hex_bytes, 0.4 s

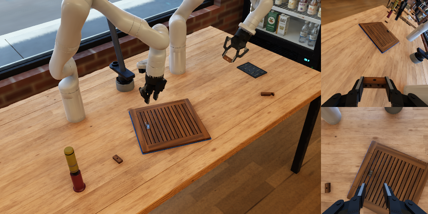R -72 836 1169, -16 98 13, 77 4 63, 38. L 323 833 1506, -57 70 -44, -82 -41 41, 45. Camera 1770, -2 61 80, 100 4 0

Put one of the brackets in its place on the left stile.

81B81370664281AB2F83EBC78FFA066E59FA9BB97B
